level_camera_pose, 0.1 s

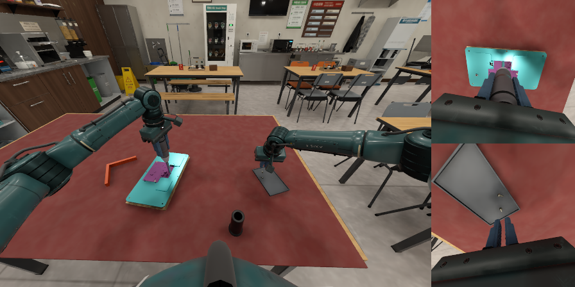R 221 482 462, 3 95 31, -100 1 9, 10. L -207 369 433, 0 100 0, -33 0 -94, 36. Base. Camera 531, 0 61 79, 100 0 0
R555621366503595531400501509010 L448592358500600500467500406036 B500500500

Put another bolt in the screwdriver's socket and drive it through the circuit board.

R555622366503597525400501509010 L448594358500600500467500406000
